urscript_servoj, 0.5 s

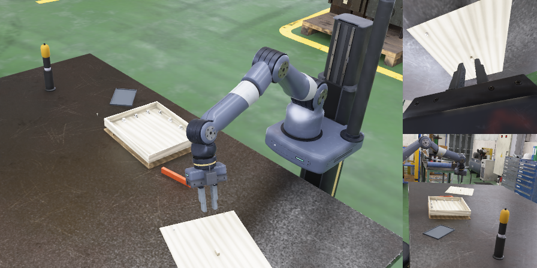R joints -6 61 43 21 68 110, 709 141 114, 12 35 -93, -93 36 1, 23. Torso joints 430. Base. Camera 1520 893 1062, -60 -59 -54, -73 68 5
servoj([-0.1005, 1.0606, 0.7443, 0.3716, 1.1900, 1.9280])
rq_move(202)
set_torso([0.430])
set_base([0.000, 0.000, 0.0000])

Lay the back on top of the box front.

servoj([-0.1982, 1.2623, 0.5459, 0.3583, 1.1474, 2.0195])
